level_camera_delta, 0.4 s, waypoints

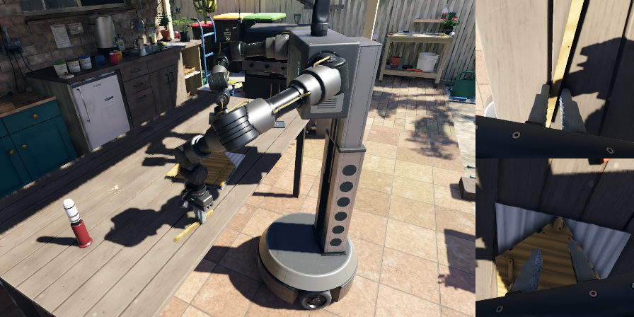R -125 664 1329, -16 99 -2, 98 17 6, 39. L -171 752 825, 0 100 0, -77 0 63, 17. Base. Camera 767, -2 51 86, 100 4 0

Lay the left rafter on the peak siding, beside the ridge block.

R504465472494448520487 L500500500500500501483 B500500500
